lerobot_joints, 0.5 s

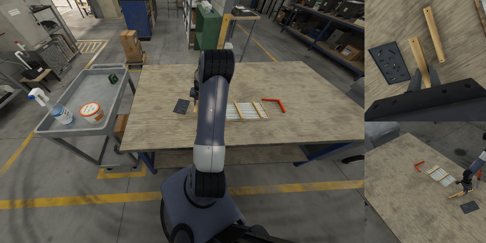R joints 27 47 73 0 59 13, 525 -235 76, 0 0 -100, -64 -77 0, 21. Torso joints 430. Base. Camera 9 122 688, 55 -25 -80, -42 -91 0
{"j1.pos": 26.8, "j2.pos": 46.9, "j3.pos": 73.5, "j4.pos": 0.0, "j5.pos": 59.4, "j6.pos": 13.2, "grip.pos": 19, "t1.pos": 430.0, "forward.pos": 0.0, "left.pos": 0.0, "turn_left.pos": 0.0}

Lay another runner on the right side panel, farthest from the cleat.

{"j1.pos": 40.2, "j2.pos": 48.1, "j3.pos": 71.1, "j4.pos": -0.2, "j5.pos": 60.6, "j6.pos": -10.5, "grip.pos": 0, "t1.pos": 430.0, "forward.pos": 0.1, "left.pos": 0.1, "turn_left.pos": 0.0}
